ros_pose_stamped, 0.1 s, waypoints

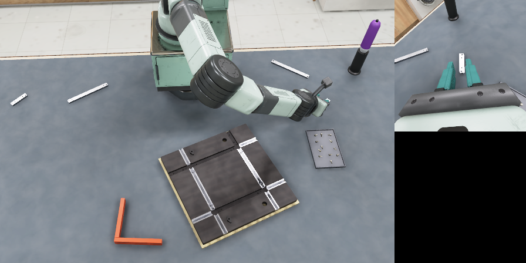R 163 433 54, -55 59 -59, 74 68 0, 26. Camera 1001 -31 1071, -58 3 -81, 5 100 0
pose: {position: {x: 0.1628, y: 0.4330, z: 0.0537}, orientation: {x: -0.359, y: -0.816, z: -0.181, w: 0.416}}
gripper: {position: 0.0265}

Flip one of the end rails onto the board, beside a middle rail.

pose: {position: {x: 0.1559, y: 0.4394, z: 0.0440}, orientation: {x: -0.382, y: -0.787, z: -0.212, w: 0.435}}
